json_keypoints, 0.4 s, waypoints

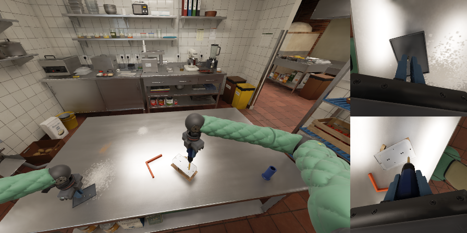R 539 -148 1007, 0 0 -100, -87 -49 0, 32. L 497 487 799, 0 0 -100, 100 0 0, 9. Camera 148 -8 1538, 81 -11 -58, -13 -99 0
{"right": {"points": [539.1, -147.6, 1127.5, 561.5, -135.1, 1007.4, 516.0, -160.5, 1007.6]}, "left": {"points": [496.7, 486.3, 919.0, 511.5, 486.8, 799.1, 482.3, 486.8, 799.0]}}

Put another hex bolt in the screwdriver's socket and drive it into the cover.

{"right": {"points": [539.1, -147.6, 1128.6, 557.2, -137.4, 1008.5, 520.2, -158.1, 1008.7]}, "left": {"points": [497.5, 487.6, 894.1, 512.5, 488.1, 774.1, 482.9, 488.1, 774.1]}}
